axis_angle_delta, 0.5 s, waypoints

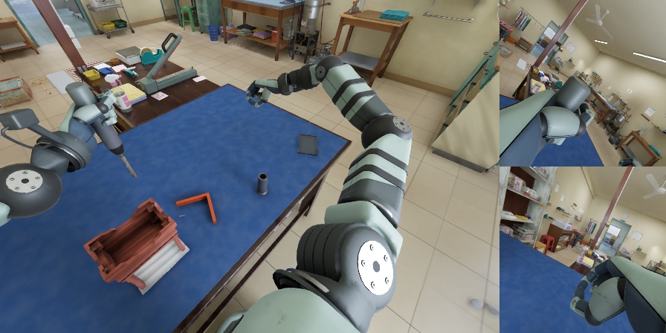R 523 -504 1099, 30 50 -81, 94 -1 35, 0, tips 15 34 90, 16 42 91, 6 37 56, -8 35 50. L 517 -147 1263, -2 -100 3, -100 2 -1, 0, tips 29 -55 86, 17 -33 56, 5 -33 55, -8 -30 51. Base. Head -47 48. Camera 108 -60 1460, 46 -49 -74, -73 -69 0

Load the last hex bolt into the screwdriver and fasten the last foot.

right position: 0.0 0.0 0.0; thumb: 0.0 0.2 -0.1; index: 0.1 -0.1 -0.1; middle: 0.0 0.0 0.0; ring: 0.0 0.0 0.0
left position: -4.3 -3.5 -3.7; rotation: 0.00 0.00 -1.00 16.4; thumb: 0.0 -0.1 0.0; index: 0.1 -0.6 -0.6; middle: 0.0 -0.7 -0.7; ring: -0.1 -0.9 -0.6
base: 0.0 0.0 0.0
head: 0.1 0.0
